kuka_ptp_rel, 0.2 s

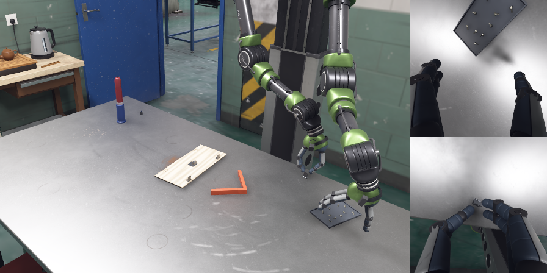R joints -75 15 60 16 -43 134, 221 278 34, 20 -5 -98, 31 -94 11, 14, tips 0 -16 145, 12 15 146, -12 15 147. L joints 38 24 56 -23 -81 -109, 457 525 79, -4 -35 -93, -33 89 -32, 126, tips 0 76 146, 12 -74 147, -12 -74 146. Torso joints 753. Base. Camera 1453 824 836, -67 -59 -46, -67 75 2

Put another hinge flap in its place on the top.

R: PTP_REL {A1 0.11, A2 0.52, A3 -1.98, A4 0.54, A5 1.38, A6 -0.78}
R: GRIP(14.2)
L: PTP_REL {A1 0.00, A2 -0.04, A3 0.08, A4 0.00, A5 -0.03, A6 -0.01}
